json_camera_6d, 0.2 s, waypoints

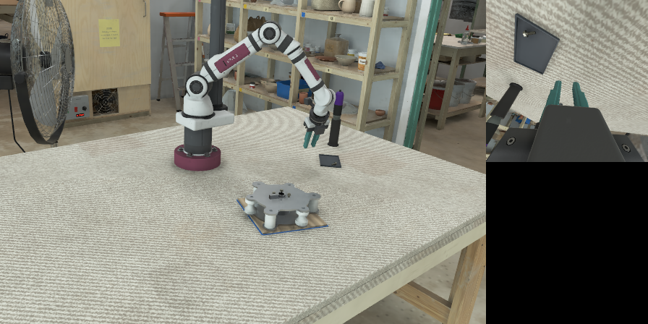R 251 -67 1780, -10 62 78, -95 18 -26, 21. Camera 1419, 6 -93 -37
{"arm": {"position": [0.251, -0.067, 1.780], "rotation": [0.299, 0.765, -0.570, -0.949, 0.175, -0.263], "gripper": 0.021}}

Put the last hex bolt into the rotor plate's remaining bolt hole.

{"arm": {"position": [0.253, -0.065, 1.779], "rotation": [0.387, 0.727, -0.567, -0.915, 0.226, -0.335], "gripper": 0.021}}
